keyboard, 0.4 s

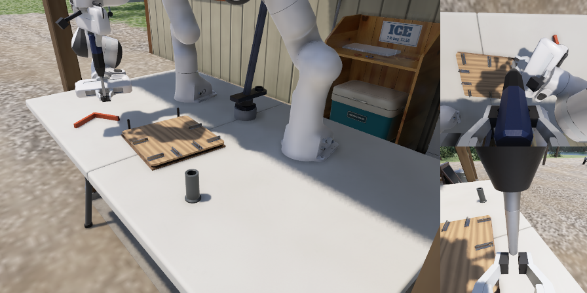R -420 417 1134, 29 25 -92, -95 1 -30, 12. L -415 218 1123, 0 100 0, -65 0 76, 33. Camera 587, 0 48 88, 100 0 0

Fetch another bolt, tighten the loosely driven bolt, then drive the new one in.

R> a11 r2 w33 i2 e1 j1 z6 L> d3 r6 w1 x33
